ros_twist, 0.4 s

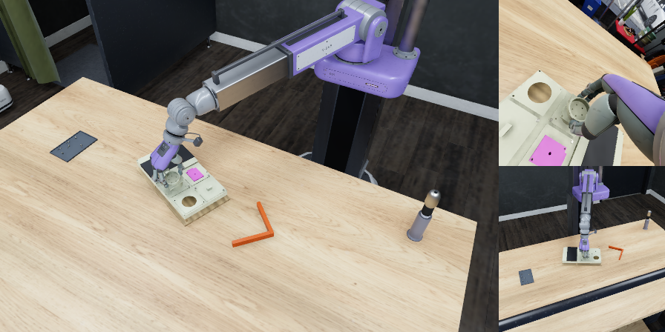R 771 -336 92, -17 7 -98, 91 -37 -18, 44, tips 15 18 122, 24 78 123, 6 77 123, -8 28 64, -17 31 57. Base. Camera 1427 284 1021, -63 -33 -71, -47 88 1

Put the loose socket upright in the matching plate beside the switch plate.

twist: {linear: {x: -0.003, y: 0.000, z: -0.006}, angular: {x: 0.00, y: 0.00, z: 0.00}}
gripper: {position: 0.029}
thumb: {thumb_x: 0.000, thumb_y: 0.000, thumb_z: 0.000}
index: {index_x: 0.000, index_y: 0.000, index_z: 0.000}
middle: {middle_x: 0.000, middle_y: 0.000, middle_z: 0.000}
ring: {ring_x: 0.000, ring_y: 0.000, ring_z: 0.000}
little: {little_x: 0.000, little_y: 0.000, little_z: 0.000}
cmd_vel: {linear: {x: 0.000, y: 0.000}, angular: {z: 0.000}}
